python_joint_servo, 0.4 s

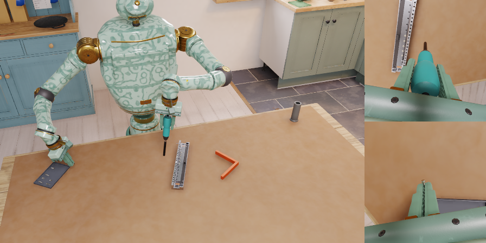R joints 6 52 -3 99 103 -108 -22, 377 -404 62, 0 29 -96, 91 -39 -12, 2. L joints 79 23 -73 102 118 -118 95, 450 46 236, 0 -13 -99, -35 -93 12, 37. Torso joints 344. Base. Camera 1577 -175 1108, -78 20 -60, 26 97 -1
right.servo_j([0.099, 0.905, -0.057, 1.722, 1.798, -1.888, -0.385])
right.gripper.move(0.002)
left.servo_j([1.387, 0.402, -1.269, 1.778, 2.065, -2.064, 1.656])
left.gripper.move(0.037)
torso.move(0.344)
base.move(0.000, 0.000, 0.000)

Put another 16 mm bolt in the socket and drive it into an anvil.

right.servo_j([0.067, 0.775, -0.047, 1.758, 1.953, -1.839, -0.610])
right.gripper.move(0.003)
left.servo_j([1.259, 0.293, -1.185, 1.927, 1.889, -1.887, 1.747])
left.gripper.move(0.027)
